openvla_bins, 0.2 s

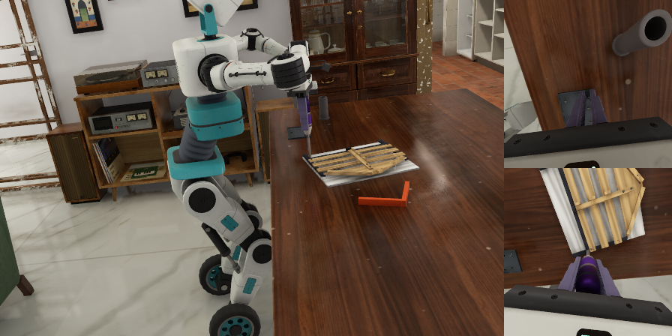R 189 -150 1695, 13 92 37, -27 40 -88, 35. L 230 -208 2129, 12 92 38, 99 -10 -7, 12. Base. Camera 663, -13 -92 -37

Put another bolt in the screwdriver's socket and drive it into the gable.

129 128 128 128 128 128 1 128 128 128 128 128 128 24 128 128 128
